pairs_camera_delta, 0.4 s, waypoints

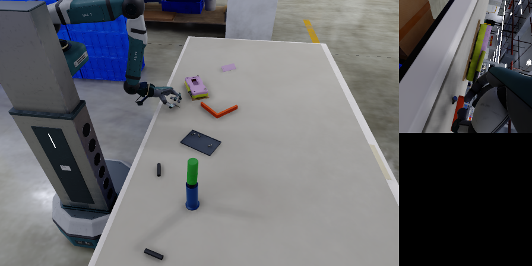R -103 -141 1326, 73 68 -1, 58 -62 53, 6, tips 18 31 106, 18 63 108, 6 43 74. Base. Camera 1551, 0 -75 -66

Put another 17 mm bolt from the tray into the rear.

position x=-1 y=+5 z=+13 rotation rx=-6.4 ry=+2.1 rz=-7.4 thumb thumb_x=+0 thumb_y=+0 thumb_z=+0 index index_x=+0 index_y=+1 index_z=-1 middle middle_x=+0 middle_y=+0 middle_z=-1 | base forward=+0 left=+0 turn_left=+0.0
